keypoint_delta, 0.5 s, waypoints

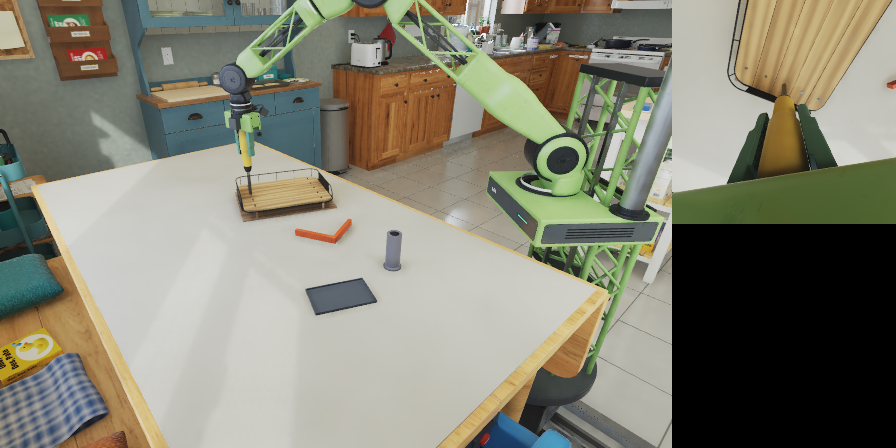R -295 418 1286, 0 100 1, 83 1 -56, 34. Base. Camera 600, 0 47 89, 100 1 0

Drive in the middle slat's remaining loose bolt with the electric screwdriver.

R500508500528500481472500519
